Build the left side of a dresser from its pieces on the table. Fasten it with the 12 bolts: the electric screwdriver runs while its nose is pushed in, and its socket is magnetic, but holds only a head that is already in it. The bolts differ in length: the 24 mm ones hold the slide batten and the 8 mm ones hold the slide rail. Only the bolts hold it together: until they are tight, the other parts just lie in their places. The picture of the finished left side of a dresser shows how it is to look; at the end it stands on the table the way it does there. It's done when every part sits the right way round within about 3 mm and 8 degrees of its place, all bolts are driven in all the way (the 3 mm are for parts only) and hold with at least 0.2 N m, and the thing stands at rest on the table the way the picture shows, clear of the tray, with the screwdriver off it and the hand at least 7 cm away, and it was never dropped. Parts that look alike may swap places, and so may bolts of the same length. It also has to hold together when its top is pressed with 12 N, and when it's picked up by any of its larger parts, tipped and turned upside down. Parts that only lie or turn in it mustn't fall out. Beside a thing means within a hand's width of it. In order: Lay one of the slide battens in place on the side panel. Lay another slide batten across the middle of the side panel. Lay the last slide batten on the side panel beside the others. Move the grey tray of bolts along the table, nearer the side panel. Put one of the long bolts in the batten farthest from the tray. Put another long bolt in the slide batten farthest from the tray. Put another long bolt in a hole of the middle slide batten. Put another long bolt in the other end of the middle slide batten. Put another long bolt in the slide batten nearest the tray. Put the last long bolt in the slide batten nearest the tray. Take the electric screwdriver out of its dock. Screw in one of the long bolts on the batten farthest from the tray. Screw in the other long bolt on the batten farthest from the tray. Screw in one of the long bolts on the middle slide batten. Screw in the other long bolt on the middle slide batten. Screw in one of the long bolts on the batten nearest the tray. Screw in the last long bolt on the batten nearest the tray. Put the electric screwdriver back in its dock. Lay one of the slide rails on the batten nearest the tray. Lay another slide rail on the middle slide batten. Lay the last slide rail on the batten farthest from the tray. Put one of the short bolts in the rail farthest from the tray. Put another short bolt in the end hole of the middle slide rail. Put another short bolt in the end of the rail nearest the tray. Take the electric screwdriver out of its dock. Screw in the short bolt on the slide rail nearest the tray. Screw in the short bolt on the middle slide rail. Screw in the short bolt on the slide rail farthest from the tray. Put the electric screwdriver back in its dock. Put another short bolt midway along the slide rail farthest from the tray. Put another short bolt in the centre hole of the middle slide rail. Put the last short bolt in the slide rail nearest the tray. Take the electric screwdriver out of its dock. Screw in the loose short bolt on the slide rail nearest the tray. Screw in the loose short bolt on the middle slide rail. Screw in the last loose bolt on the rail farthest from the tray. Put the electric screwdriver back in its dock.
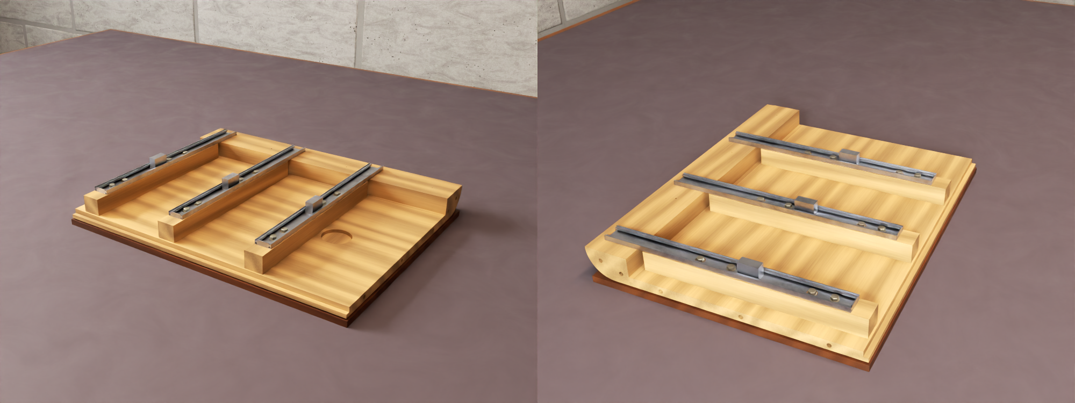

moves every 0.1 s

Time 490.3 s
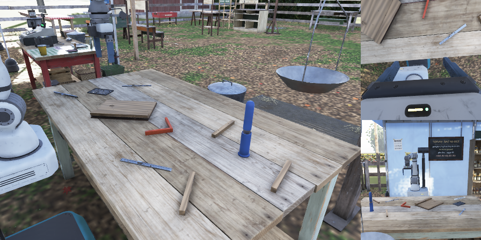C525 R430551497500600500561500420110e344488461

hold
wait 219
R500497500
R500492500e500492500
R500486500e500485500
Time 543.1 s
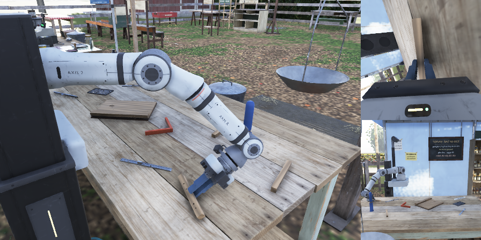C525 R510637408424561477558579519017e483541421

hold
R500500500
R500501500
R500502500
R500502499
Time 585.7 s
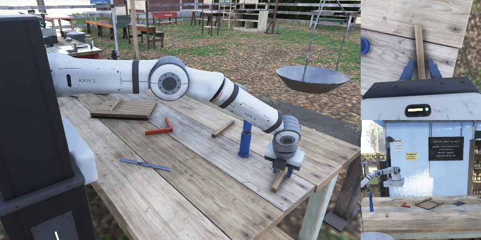C525 R592638434523591533581501441035e494544410

hold
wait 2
R500500500500500500464
hold
hold
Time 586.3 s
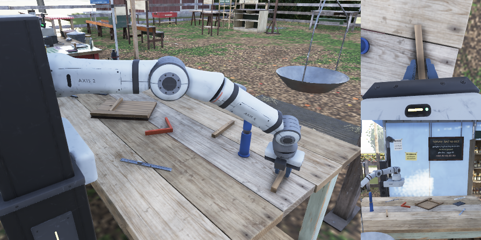C525 R592638434523591533581501441020e494544410

hold
hold
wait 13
R500498501
R499496500
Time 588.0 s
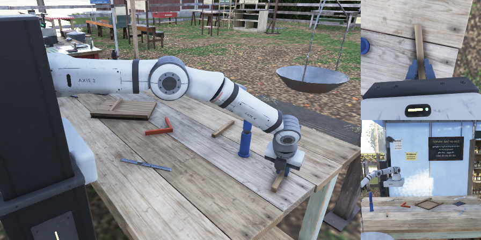C525 R592638434523591533581501441016e494544410

R498492499499501499500
R497487497497502497500
R494482495494504495500
R491479493491506494500
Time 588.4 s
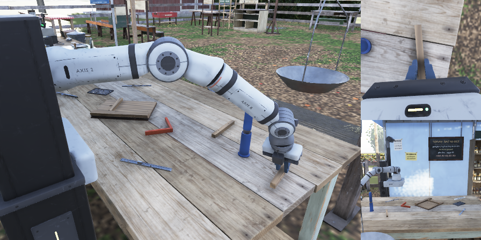C525 R590632432530592526578492437016e494532411

R488479491489507492500
R486480489487508491500
R486483489487508491500
R488488492489507492500
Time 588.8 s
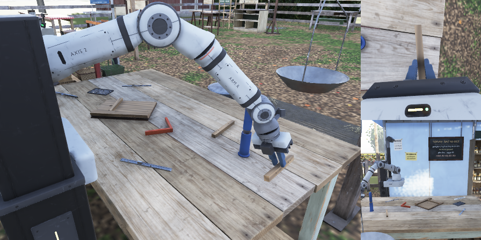C525 R584624428544590506568471433016e489512415

R490493493491506493500
R492496494492505494500
R493498495493505495500
R493499495494505496500
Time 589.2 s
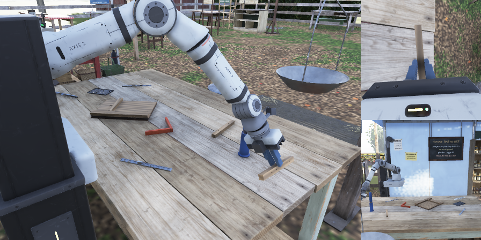C525 R581622425551585492560458432016e486506419

R493500494494504495500
R492502493493505494500
R490507492491506493500
R488511491489507492500
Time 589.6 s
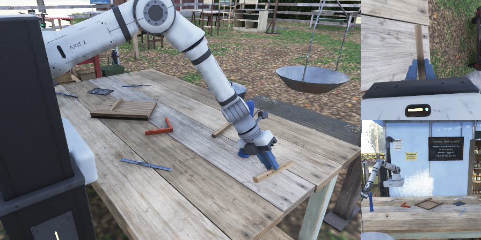C525 R577624422558579478550445433016e485505422

R487515490488508490500
R486518489487509489500
R486521490488508490500
R486520492489507491500
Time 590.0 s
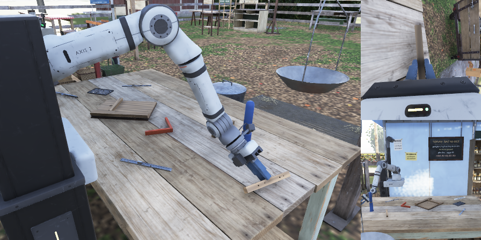C525 R571632417565564458533427440016e487513429

R488515494491506493500
R492510495494504495500
R496506497497502497500
R498503499499501499500
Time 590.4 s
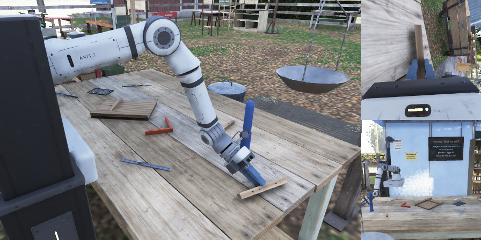C525 R568636416567556450525421444016e488521433

hold
R500500500
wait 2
R500500500
hold
R500501500
R500502500
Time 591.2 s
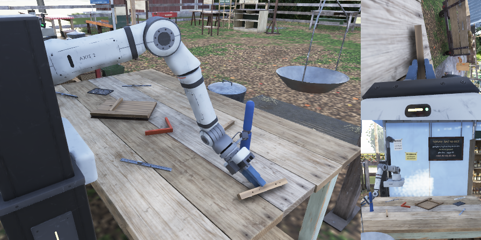C525 R568637416566556450525421444016e488521433

R500503500
R500502500
R500502500
R500503500
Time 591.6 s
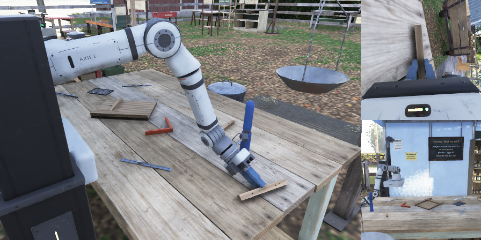C525 R568638416566556450525421444016e488522433

hold
R500500500
hold
hold
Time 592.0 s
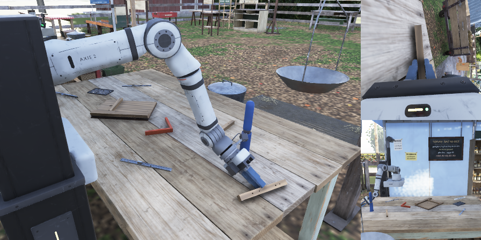C525 R568638416566556450525421444016e488522433

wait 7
R500501500
hold
R500501500500500500515
R500501500500500500505
hold
hold
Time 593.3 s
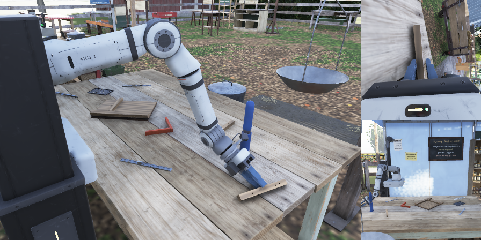C525 R568637415567555450524420445026e488522433

R499504502501500501500
hold
hold
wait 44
R499501503
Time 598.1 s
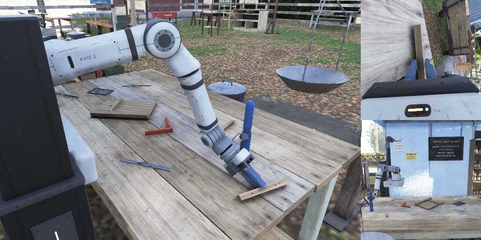C525 R568638415566556450524421444020e488523433

R498500505
R496499508
R496495509
R496490509501500501500
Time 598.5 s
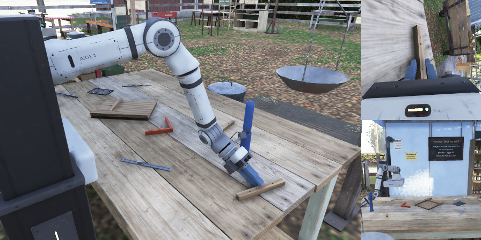C525 R567638418566556450525421444021e487521435

R497486508502501502514
R498485505504501504500
R500487501507502507500
R501492498509503511500
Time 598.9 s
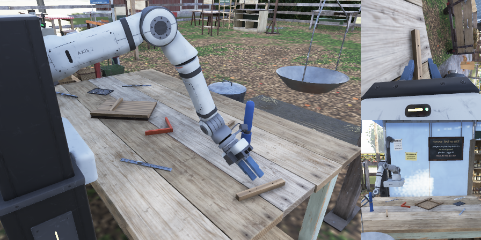C525 R566631420562563453528426439035e485514434

R501495497511503512500
R501496496512503512500
R501496495512504513500
R502497495512504513500
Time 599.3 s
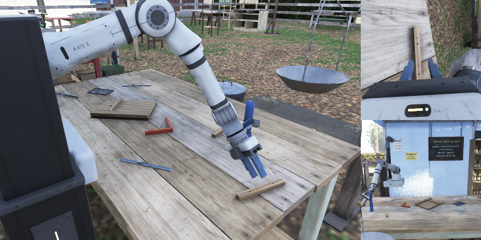C525 R566629418546580462537444426035e485508428

R502498496512503513500
R501497496511503512500
R501496497512503512500
R501497498512504513500
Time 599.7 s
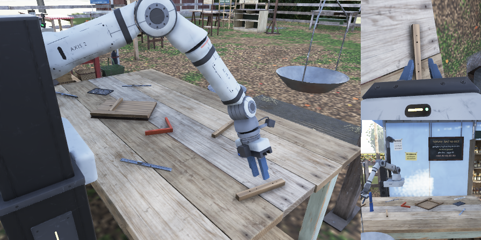C525 R567628417528593475542465416035e486507421

R501498498512504513500
R501499499512503513500
R501498498512503512500
R501498498511502511500
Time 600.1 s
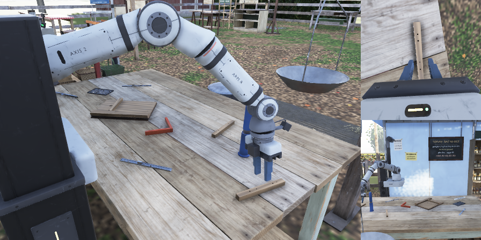C525 R567627416509599491541488410035e489512414

R500499498508502508500
R500499500505501505500
R500499500503501503500
hold
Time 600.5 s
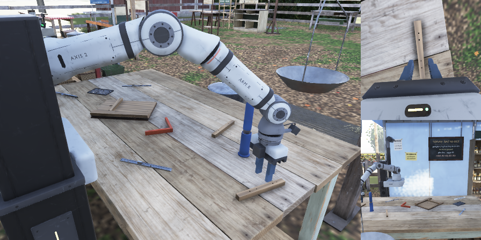C525 R568627416500600500540500408035e491516411

hold
hold
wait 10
R500501500
R500504501
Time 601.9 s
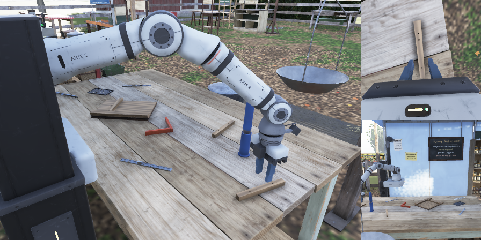C525 R568627415500600500540500408035e491517411

R500509501
R500516501
R501520501
R501521501
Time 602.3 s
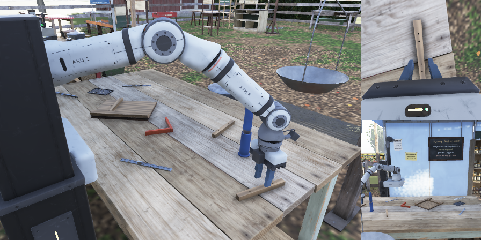C525 R568632416500600500540500408035e492522411

R500519501
R500516500
R500511500
R500507500
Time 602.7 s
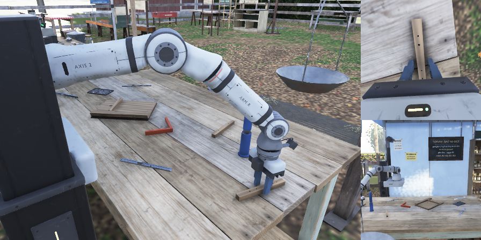C525 R568640416500600500540500408035e493527411

R500504500
hold
hold
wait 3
R500500500500500500464
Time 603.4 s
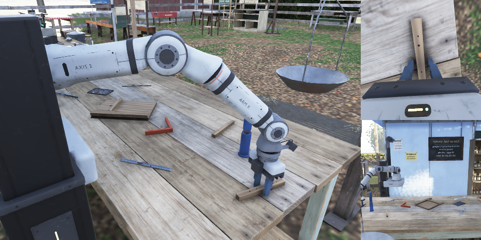C525 R568641416500600500540500408035e493528411

hold
hold
hold
hold
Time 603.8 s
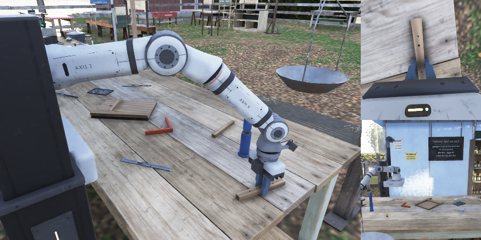C525 R568641416500600500540500408018e493528411

hold
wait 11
R499498500
R499495500
R499490501
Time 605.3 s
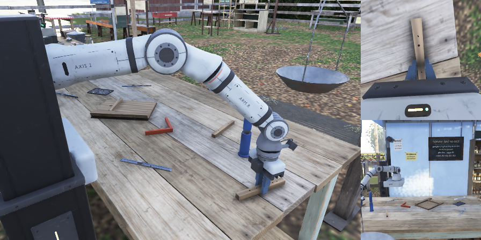C525 R568640416500600500540500408017e493527411

R498486502
R492484508500498500500
R484483514500497500500
R475484523500496501500
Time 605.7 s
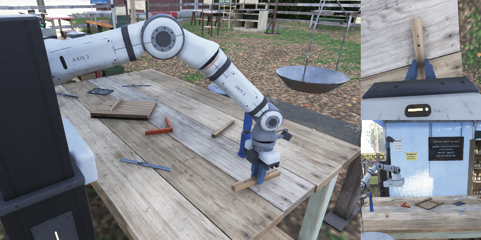C525 R563633420500600500543500410017e491519413

R468487530500495501500
R464489534500494500500
R462489536500493500500
R461490536500493501500
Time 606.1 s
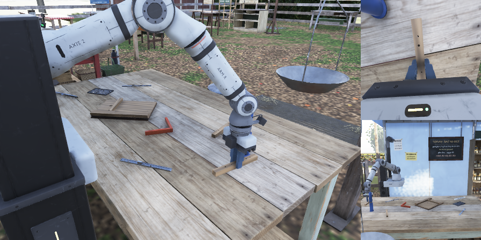C525 R547628435500600500551500414017e485504421

R461491536500493501500
R461491536500493501500
R461491537500493500500
R462491537500493500500
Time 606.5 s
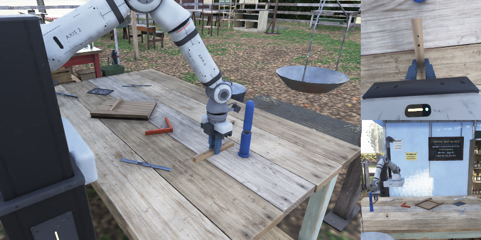C525 R531625451500600500560500420017e477494431

R463492537500493501500
R463492537500493501500
R463492538500492500500
R463492538500492500500
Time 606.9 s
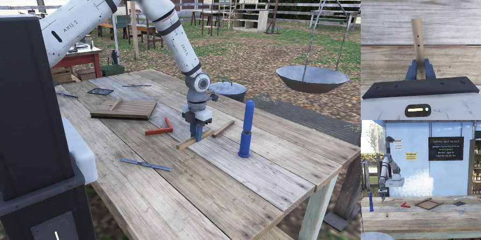C525 R514621467500600499569499427017e468487442

R463493538501492501500
R464495538501492501500
R464495539500492500500
R464496541500492500500
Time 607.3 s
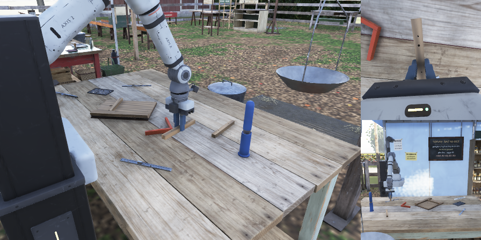C525 R499619484500600499577500436017e459483452

R464496542500492501500
R466498543500492501500
R468500544500492500500
R469501545501492500500
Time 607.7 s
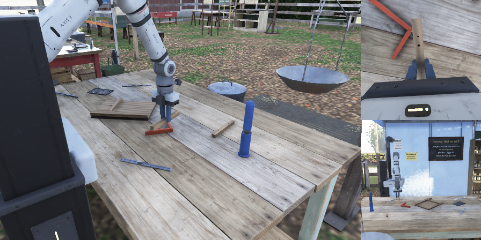C525 R484619503500600499584499446017e449483463

R470500546501492500500
R471500545500492501500
R471501545500492501500
R472503545501493500500
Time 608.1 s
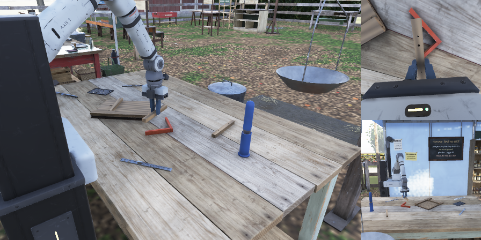C525 R473619520499600499589500455017e441487473

R473503545501493500500
R473504545500492500500
R472505546500492500500
R472506546501493500500
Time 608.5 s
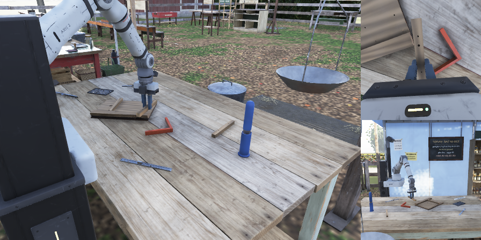C525 R461621540500600499594500466017e433495483

R473506545501494500500
R473507545501493500500
R473507546500493501500
R473506547500493501500
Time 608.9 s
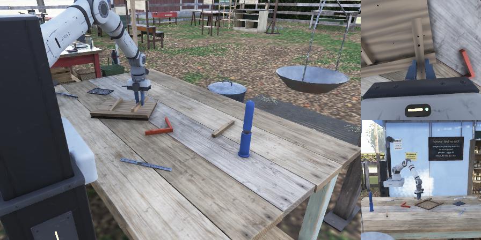C525 R449624560500600499597500475017e425506493

R473507547501493500500
R473507545501494500500
R475507543501494500500
R480509536501495500500
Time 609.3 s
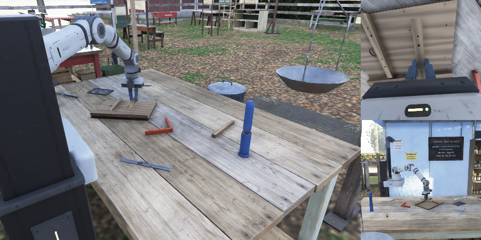C525 R437627582500600499599500486017e418525501

R485511526500496500500
R492509515
R496507507501499500500
R499503502
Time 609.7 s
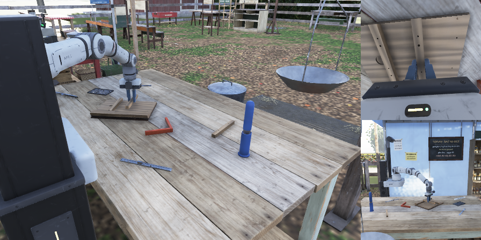C525 R433631588500600499599500488017e415539503

hold
hold
hold
hold
hold
hold
hold
R500500500
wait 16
R500501500
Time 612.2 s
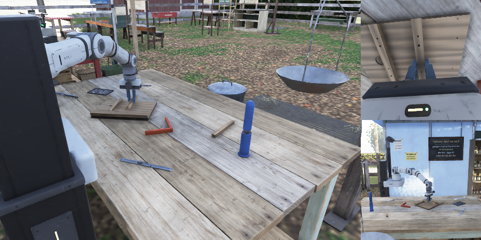C525 R433631588500600499599500488017e415539503

R501504501
R501507502
R501510501
R500510500
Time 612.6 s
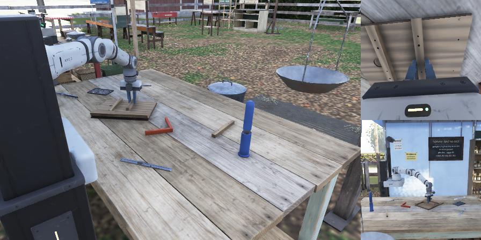C525 R434633588500600499599500488017e415543503

R500508499
R500506499
R500505498
R500504499
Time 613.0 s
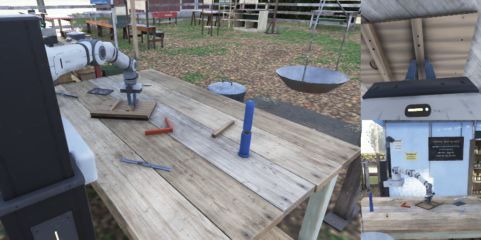C525 R434637588500600499599500488017e415545503

R500502500
hold
R500501500
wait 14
R500501500499500500515
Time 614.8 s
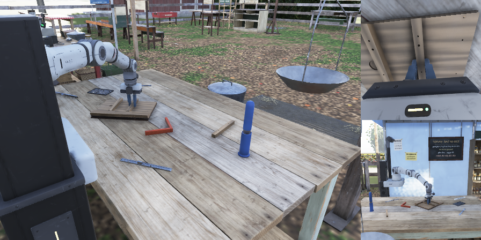C525 R434637588500600500599500488017e415546503

R500501500499500500514
hold
hold
hold
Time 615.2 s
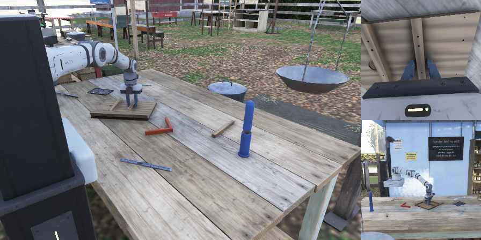C525 R434638588500600499599500488031e415547503

R500499499
hold
hold
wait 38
R500499500
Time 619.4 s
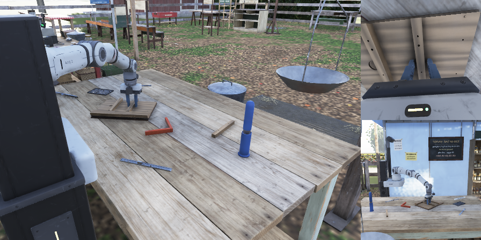C525 R434638588500600499599500488031e415547503

R500497500
R501493500
R501487499
R506484496501501500500
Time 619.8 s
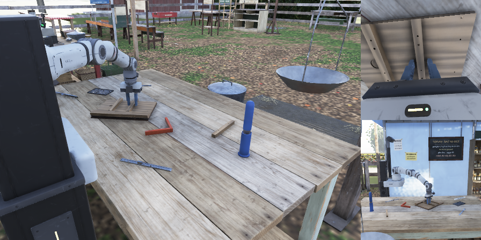C525 R434635587500600499599500488031e416543503

R514482493501502500500
R524482488501503500504
R533483484502504499500
R539483480502505499500
